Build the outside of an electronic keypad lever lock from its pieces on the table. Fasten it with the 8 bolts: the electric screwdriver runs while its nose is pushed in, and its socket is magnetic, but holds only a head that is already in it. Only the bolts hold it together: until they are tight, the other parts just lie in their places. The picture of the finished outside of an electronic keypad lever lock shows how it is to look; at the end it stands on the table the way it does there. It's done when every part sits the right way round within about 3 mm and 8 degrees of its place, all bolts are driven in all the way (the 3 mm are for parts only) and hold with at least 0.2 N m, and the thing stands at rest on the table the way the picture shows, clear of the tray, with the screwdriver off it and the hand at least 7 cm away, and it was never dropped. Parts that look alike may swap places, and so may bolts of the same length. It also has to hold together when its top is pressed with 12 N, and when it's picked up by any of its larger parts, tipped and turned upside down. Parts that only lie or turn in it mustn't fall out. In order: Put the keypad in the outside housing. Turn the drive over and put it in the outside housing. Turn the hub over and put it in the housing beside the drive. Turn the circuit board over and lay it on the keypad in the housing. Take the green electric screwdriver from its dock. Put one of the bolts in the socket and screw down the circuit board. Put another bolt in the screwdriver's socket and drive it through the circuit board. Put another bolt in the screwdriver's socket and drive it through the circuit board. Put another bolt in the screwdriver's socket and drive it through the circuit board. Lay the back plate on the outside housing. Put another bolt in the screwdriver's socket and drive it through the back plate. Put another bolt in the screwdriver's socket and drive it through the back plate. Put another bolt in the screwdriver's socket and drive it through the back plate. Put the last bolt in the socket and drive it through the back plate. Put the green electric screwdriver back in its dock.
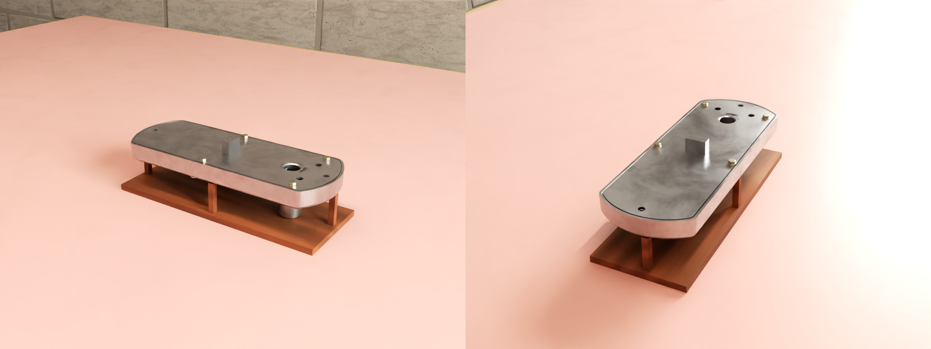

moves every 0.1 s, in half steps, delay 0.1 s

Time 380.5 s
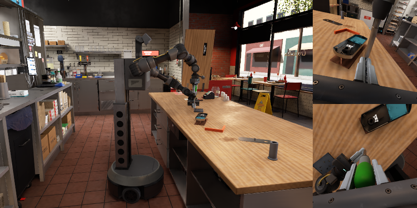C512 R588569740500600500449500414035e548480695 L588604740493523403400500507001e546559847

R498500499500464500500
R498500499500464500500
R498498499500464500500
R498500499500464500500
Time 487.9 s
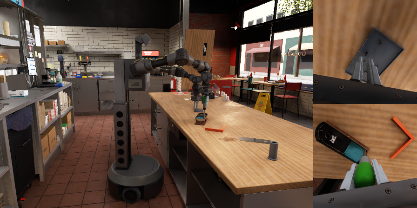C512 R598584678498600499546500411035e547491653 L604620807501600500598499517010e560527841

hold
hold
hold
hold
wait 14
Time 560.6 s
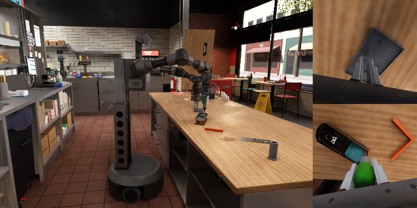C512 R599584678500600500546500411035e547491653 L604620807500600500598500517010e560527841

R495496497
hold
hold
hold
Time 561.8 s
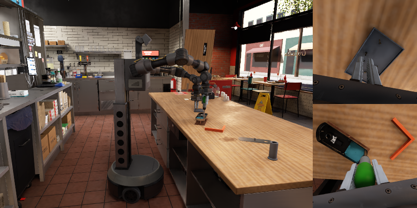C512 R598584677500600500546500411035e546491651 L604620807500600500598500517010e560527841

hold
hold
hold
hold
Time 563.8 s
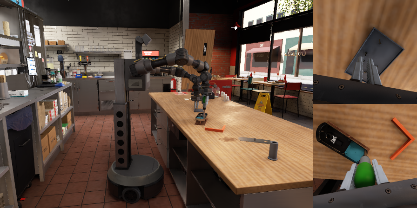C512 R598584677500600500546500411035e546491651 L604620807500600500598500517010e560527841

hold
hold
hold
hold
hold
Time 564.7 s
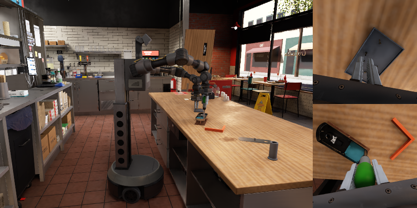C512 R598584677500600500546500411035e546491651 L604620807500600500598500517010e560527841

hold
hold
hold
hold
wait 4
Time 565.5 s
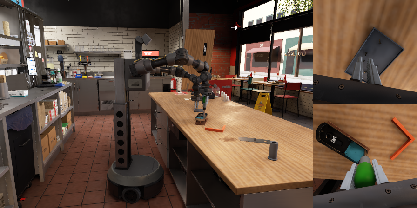C512 R598584677500600500546500411035e546491651 L604620807500600500598500517010e560527841

hold
hold
hold
hold
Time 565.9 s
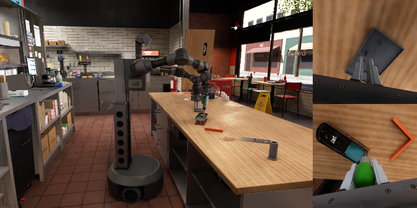C512 R598584677500600500546500411035e546491651 L604620807500600500598500517010e560527841

hold
hold
hold
hold
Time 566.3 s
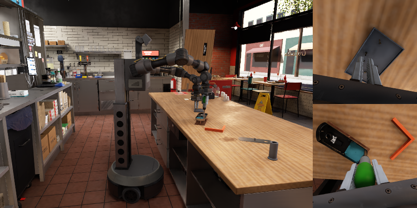C512 R598584677501600500546500411035e546491651 L604620807500600500598500517010e560527841

hold
hold
hold
hold
hold
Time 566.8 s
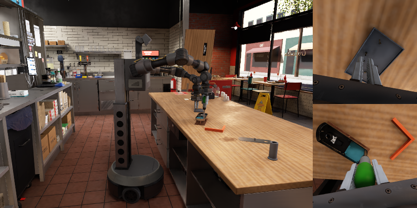C512 R598584677500600500546500411035e546491651 L604620807500600500598500517010e560527841

hold
hold
hold
hold
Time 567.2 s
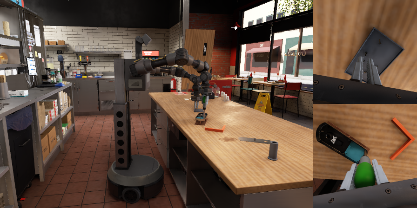C512 R598584677500600500546500411035e546491651 L604620807500600500598500517010e560527841

hold
hold
hold
hold
hold
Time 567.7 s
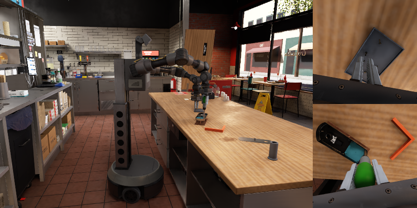C512 R598584677500600500546500411035e546491651 L604620807500600500598500517010e560527841

hold
hold
hold
hold
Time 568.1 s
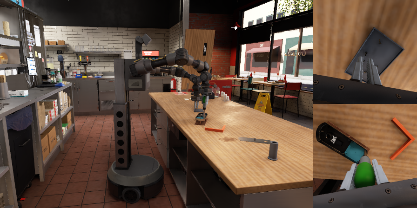C512 R598584677500600500546500411035e546491651 L604620807500600500598500517010e560527841

hold
hold
hold
hold
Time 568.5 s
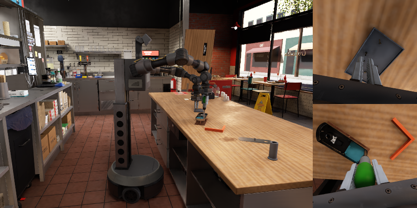C512 R598584677500600500546500411035e546491651 L604620807500600500598500517010e560527841

hold
hold
hold
hold
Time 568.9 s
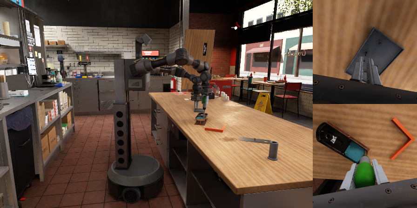C512 R598584677500600500546500411035e546491651 L604620807500600500598500517010e560527841

hold
hold
hold
hold
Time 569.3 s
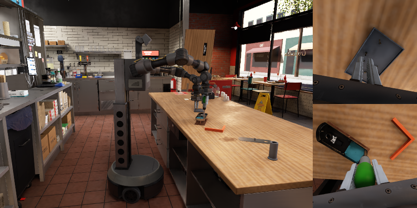C512 R598584677500600500546500411035e546491651 L604620807500600500598500517010e560527841

hold
hold
hold
hold
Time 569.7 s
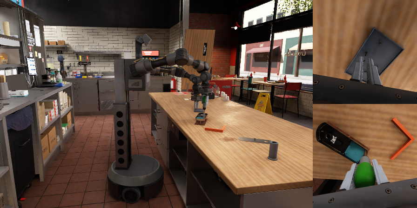C512 R598584677500600500546500411035e546491651 L604620807500600500598500517010e560527841

hold
hold
hold
hold
hold
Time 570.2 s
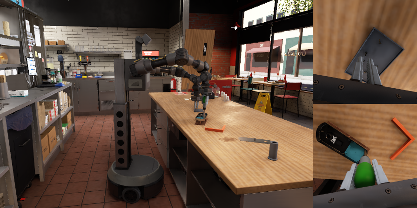C512 R598584677500600500546500411035e546491651 L604620807500600500598500517010e560527841

hold
hold
hold
hold
hold
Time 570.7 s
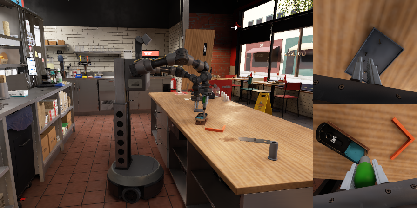C512 R598584677500600500546500411035e546491651 L604620807500600500598500517010e560527841

hold
hold
hold
hold
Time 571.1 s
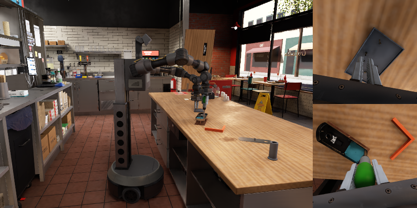C512 R598584677500600500546500411035e546491651 L604620807500600500598500517010e560527841

hold
hold
hold
hold
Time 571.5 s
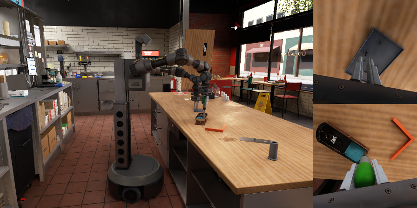C512 R598584677500600500546500411035e546491651 L604620807500600500598500517010e560527841

hold
hold
hold
hold
hold
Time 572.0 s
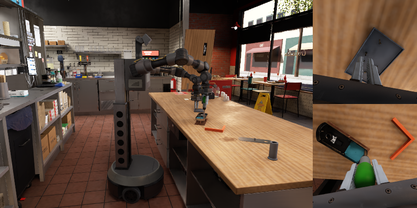C512 R598584677500600500546500411035e546491651 L604620807500600500598500517010e560527841

hold
hold
hold
hold
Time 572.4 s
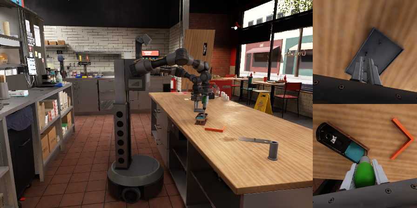C512 R598584677500600500546500411035e546491651 L604620807500600500598500517010e560527841

hold
hold
hold
hold
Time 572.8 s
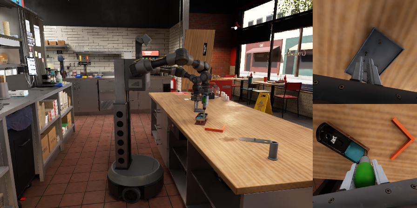C512 R598584677501600500546500411035e546491651 L604620807500600500598500517010e560527841

hold
hold
hold
hold
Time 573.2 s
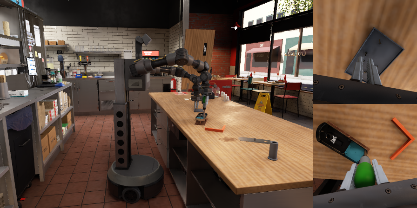C512 R598584677500600500546500411035e546491651 L604620807500600500598500517010e560527841

hold
hold
hold
hold
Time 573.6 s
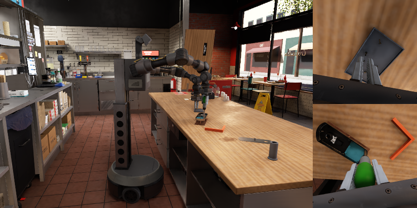C512 R598584677500600500546500411035e546491651 L604620807500600500598500517010e560527841

hold
hold
hold
hold
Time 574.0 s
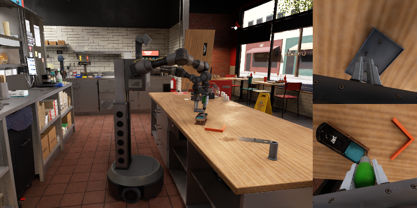C512 R598584677500600500546500411035e546491651 L604620807500600500598500517010e560527841

hold
hold
hold
hold
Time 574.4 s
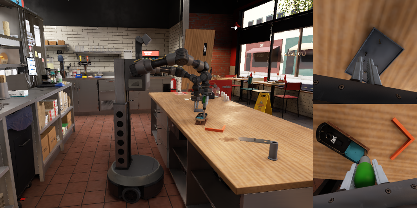C512 R598584677500600500546500411035e546491651 L604620807500600500598500517010e560527841

hold
hold
hold
hold
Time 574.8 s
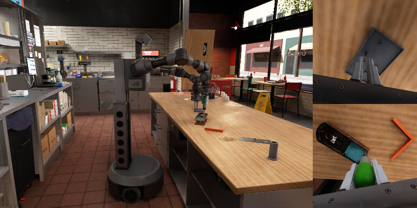C512 R598584677500600500546500411035e546491651 L604620807500600500598500517010e560527841

hold
hold
hold
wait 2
R496498498501500498500
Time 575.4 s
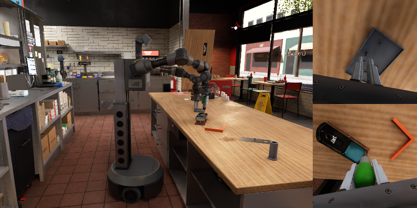C512 R598584677500600500546500411035e546491651 L604620807500600500598500517010e560527841

R494498494503500495500
R492498493506500494500
R492496493507500492500
R493498496506500494500
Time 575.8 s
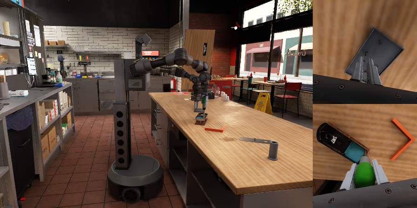C512 R597584677504600503546501411035e544491647 L604620807500600500599500517010e560527841

R493498496504500493500
R492498493505500491500
R489498494507500492500
R490498492507500492500
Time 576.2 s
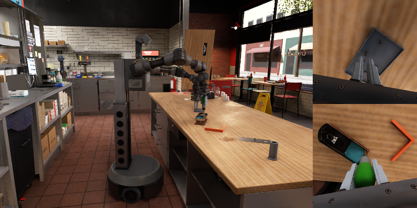C512 R596584675509599506546501411035e542491641 L604620807500600500598500517010e560527841

R490498492507500492500
R492498493507500492500
R491500495506500494500
R493500496506500494500
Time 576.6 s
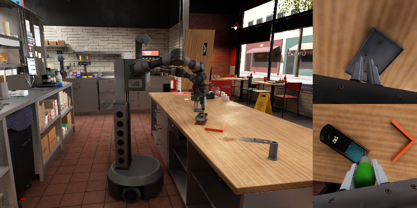C512 R594584674514598511546503411035e538492634 L604620807500600500599500517010e560527841

R493498496
R496498495502500496500
hold
R501500503
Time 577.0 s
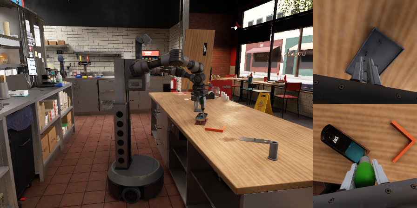C512 R593584673517598513546504411035e535493630 L604620807500600500598500517010e560527841

R501500503
R500500500
R501500498
hold
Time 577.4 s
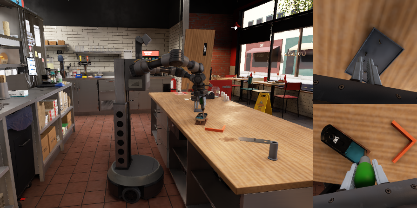C512 R593584673517598513546504411035e536493630 L604620807500600500598500517010e560527841

R499502502
hold
R500502500
hold
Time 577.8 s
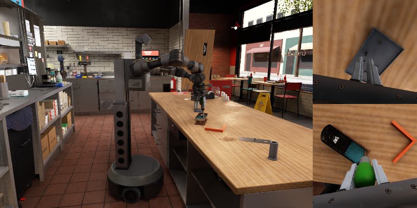C512 R593585674517598513546504411035e536493630 L604620807501600500598499517010e560527841

hold
hold
hold
hold
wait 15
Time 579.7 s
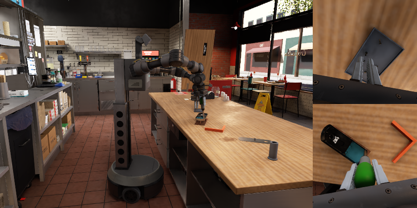C512 R593585673517598513546504411035e535493630 L604620807501600500598499517010e560527841

hold
hold
hold
hold
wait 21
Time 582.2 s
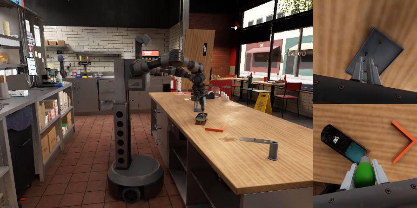C512 R593585673517598513546504411035e535493630 L604620807501600500598499517010e560527841

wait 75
R502502501
R504502505496500503500
R508502507495500504500
R508500507494500506500
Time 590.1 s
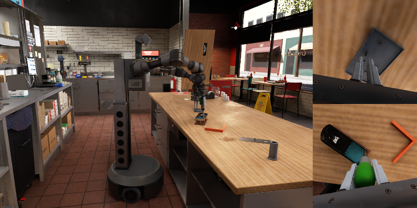C512 R594584674516598512546503411035e536493631 L604620807501600500598499517010e560527841

R508500507495500504500
R508502507495500504500
R508502507497500505500
R510500508497500505500
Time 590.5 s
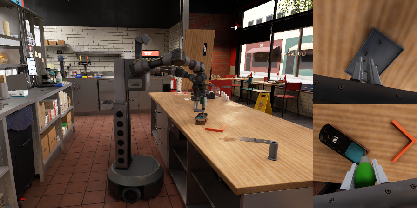C512 R595584675512599509546502411035e539492636 L604620807501600500599499517010e560527841

R510502508495500504500
R510502508495500504500
R508502507495500504500
R510500508497500505500
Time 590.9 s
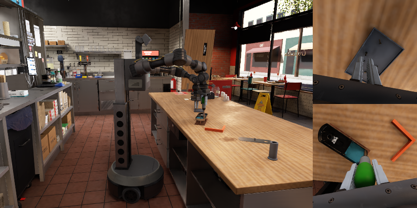C512 R596584676507600505546501411035e542492642 L604620807501600500599499517010e560527841

R510502508497500505500
R510500508498500504500
R510500508496500503500
R508500507
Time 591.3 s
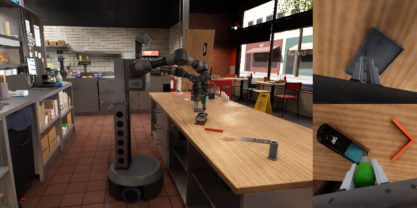C512 R598584677503600502546500411035e545492647 L604620807501600500599500517010e560527841

R506500506500500500500
hold
hold
hold
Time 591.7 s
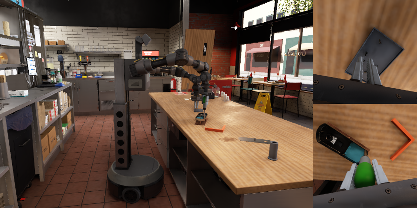C512 R598584678501600500546500411035e546492651 L604620807501600500599499517010e560527841

hold
hold
hold
hold
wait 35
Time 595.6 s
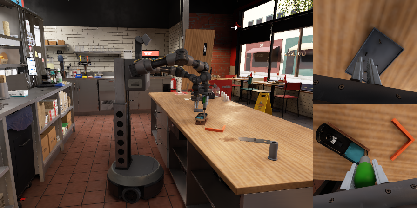C512 R598584678502600500546500411035e546492651 L604620807501600500598499517010e560527841

hold
hold
hold
hold
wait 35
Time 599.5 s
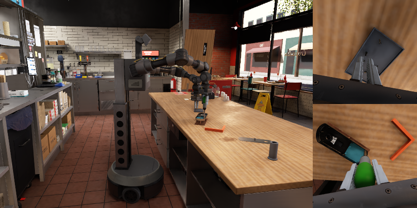C512 R598584678502600500546500411035e546492651 L604620807501600500598499517010e560527841

hold
hold
hold
hold
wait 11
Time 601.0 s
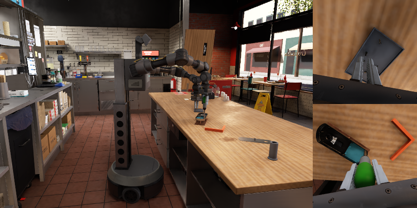C512 R598584678502600500546500411035e546492651 L604620807501600500598499517010e560527841

hold
hold
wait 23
R502500501
hold
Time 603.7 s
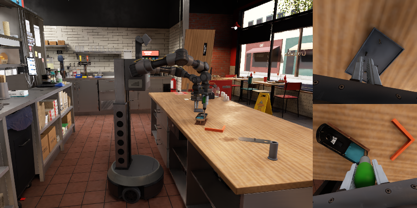C512 R598584678502600500546500411035e546492651 L604620807501600500598499517010e560527841

R500502500
hold
R500502500
R500502500
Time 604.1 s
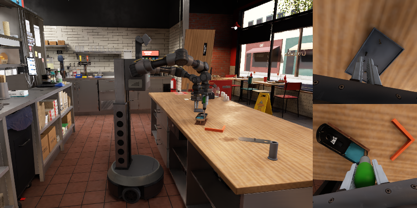C512 R598584678502600501546500411035e546492650 L604620807501600500598499517010e560527841

R498502499
hold
hold
hold
